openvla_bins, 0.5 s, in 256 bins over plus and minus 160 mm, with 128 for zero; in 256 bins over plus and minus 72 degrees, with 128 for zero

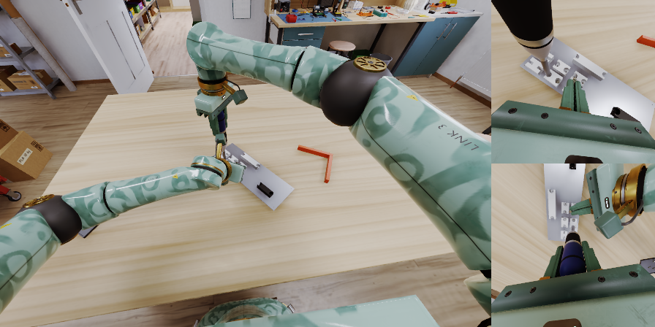R -76 -106 525, 0 62 78, -45 70 -56, 33. L -36 10 605, 26 -7 96, 93 28 -23, 2. Base. Camera 520, 0 -63 -78

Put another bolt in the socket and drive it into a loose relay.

128 132 132 128 128 128 53 128 133 134 128 128 128 1 128 128 128
